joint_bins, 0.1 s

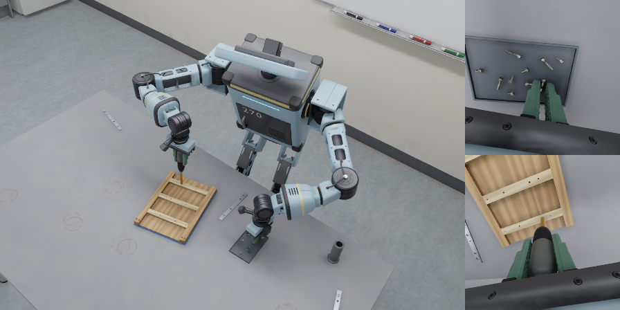R joints 108 48 -81 116 -93 95 68, 447 -205 931, -1 0 -100, 0 -100 0, 31. L joints 100 39 -94 92 -103 76 -48, 524 210 775, 0 0 -100, -97 23 0, 9. Torso joints 410. Base. Camera 1486 517 2212, -65 -30 -70, -48 87 7

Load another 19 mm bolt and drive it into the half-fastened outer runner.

128 128 128 128 128 128 128 0 128 128 128 128 128 128 128 22 128 128 128 128
